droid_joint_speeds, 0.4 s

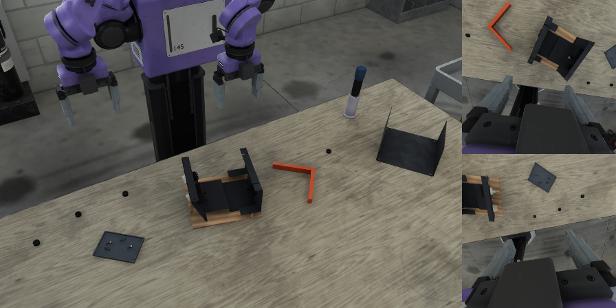R joints 170 -19 -34 117 46 -79 -20, 387 -376 351, 0 0 -100, 0 -100 0, 94. L joints 151 -6 42 88 6 -79 69, 451 -32 322, 0 0 -100, 0 -100 0, 94. Torso joints 740. Base. Camera 1193 -460 919, -64 35 -68, 48 88 1

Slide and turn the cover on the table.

[-0.09, -0.01, 0.09, -0.07, 0.05, 0.02, 0.10, 0.10, 0.01, 0.11, -0.04, 0.13, -0.09, 0.08, -0.14, 0.11, 0.000, 0.000, 0.000, 0.000]
